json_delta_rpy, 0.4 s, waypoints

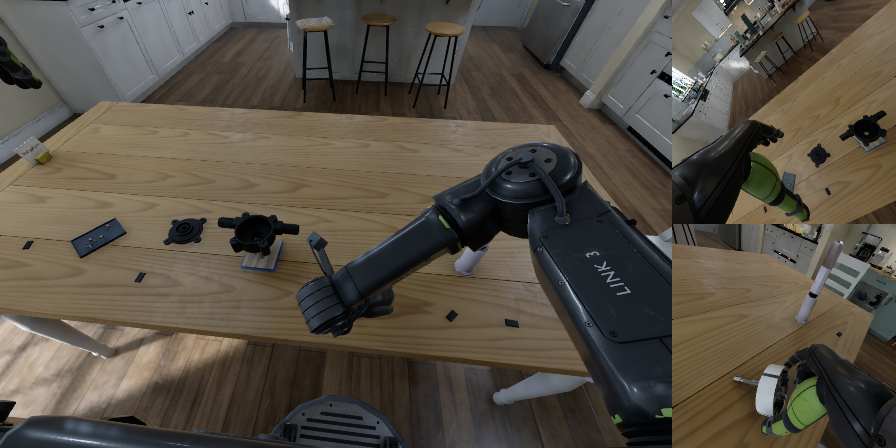R 369 -20 49, 29 13 -95, 41 -91 0, 56, tips 15 -2 125, 16 93 125, 6 44 74, -10 40 66, -21 39 60. L 366 445 445, 0 0 -100, -100 0 0, 96, tips 15 12 123, 21 -106 124, 4 -106 125, -13 -107 122, -28 -104 102. Base. Head 6 50. Camera 98 11 592, 64 6 -76, 10 -99 0

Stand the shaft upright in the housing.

{"right": {"position": {"x": 0.1, "y": 0.0, "z": 0.1}, "rotation": {"roll": -0.4, "pitch": 0.6, "yaw": 0.3}, "grip": 0.34, "thumb": {"thumb_x": 0.0, "thumb_y": 10.4, "thumb_z": 0.0}, "index": {"index_x": -0.1, "index_y": -6.2, "index_z": 0.5}, "middle": {"middle_x": 0.0, "middle_y": 0.0, "middle_z": -0.6}, "ring": {"ring_x": -0.1, "ring_y": 0.1, "ring_z": -0.1}, "little": {"little_x": 0.5, "little_y": -0.7, "little_z": 0.1}}, "left": {"position": {"x": 0.3, "y": 0.0, "z": 0.5}}}
